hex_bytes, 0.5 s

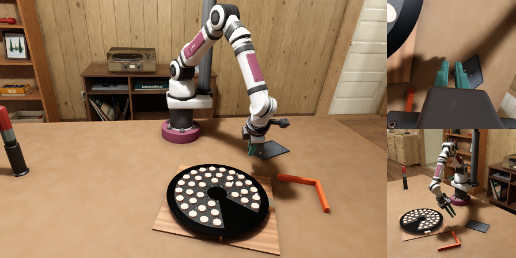R 221 447 727, 10 87 48, -3 -48 87, 10. Camera 520, 2 46 89, 100 -4 0

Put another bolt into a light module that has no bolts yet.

499B03A9AC50A1BB20DFC
